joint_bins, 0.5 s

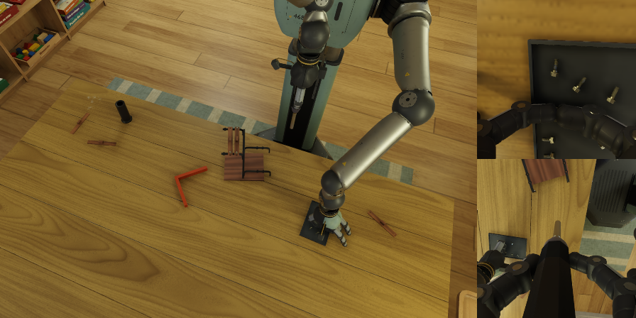R joints 129 7 -105 117 -65 28 11, 388 28 377, 5 -1 -100, -98 -17 -4, 21, tips 0 -22 144, 23 78 145, 0 17 145, -23 78 145. L joints 80 19 -127 62 -55 3 -137, 597 245 1, 2 12 -99, -10 -99 -13, 0, tips 0 9 126, 23 -82 143, 0 -7 129, -23 -82 143. Torso joints 803. Base. Camera 1105 112 1143, -50 -19 -85, -36 93 0

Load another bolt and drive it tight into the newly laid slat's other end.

128 128 128 129 128 128 128 13 128 128 128 128 128 128 128 128 128 128 128 128 132 130 129 134 126 127 130 0 128 128 128 128 128 128 128 128 128 128 128 128 128 128 128 128
